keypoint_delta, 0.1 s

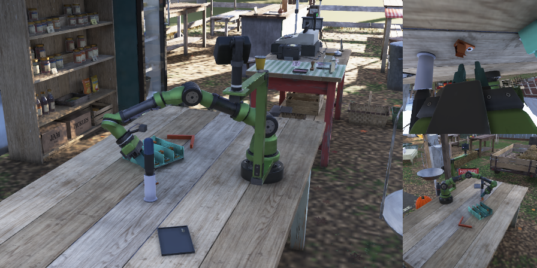R -191 698 1632, 63 78 -4, 5 1 100, 24. Camera 771, 0 33 94, 100 -1 0

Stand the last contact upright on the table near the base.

R510490482486516528468516527
